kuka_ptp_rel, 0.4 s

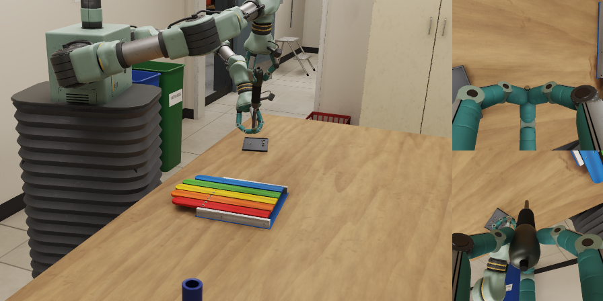R joints 105 6 -83 66 -108 115 17, 533 58 1087, -6 23 -97, -99 -17 2, 28, tips 0 -25 144, 18 10 143, -18 10 143. L joints 98 55 -120 106 -91 41 -38, 522 213 852, 24 -47 -85, 27 -80 53, 0, tips 0 7 133, 7 -4 133, -6 -4 132. Torso joints 322. Base. Camera 621 -1565 1421, -10 94 -34, 99 12 2

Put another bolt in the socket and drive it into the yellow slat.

R: PTP_REL {A1 0.92, A2 -0.36, A3 -0.11, A4 -1.11, A5 0.35, A6 0.79, A7 -0.91}
R: GRIP(13.3)
R: SET_index({index_x -0.5, index_y -1.0, index_z -0.2})
L: PTP_REL {A1 -13.36, A2 1.46, A3 14.08, A4 1.49, A5 12.31, A6 -10.82, A7 -45.26}
SET_torso({t1 -8.3})
